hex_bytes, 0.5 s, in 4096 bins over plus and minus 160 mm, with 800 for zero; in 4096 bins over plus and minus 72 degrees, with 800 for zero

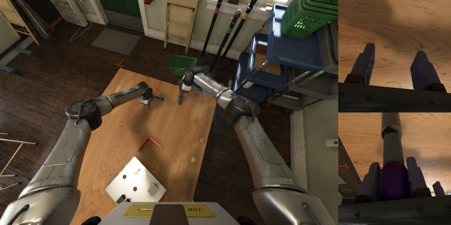R 89 691 440, -28 96 1, -9 -1 -100, 36. L -148 752 372, 0 100 0, -39 0 -92, 56. Base. Head 0 69. Camera 884, 0 93 36, 100 0 0

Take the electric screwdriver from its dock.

779814624800800800FC2800800800800800800674800800800800800
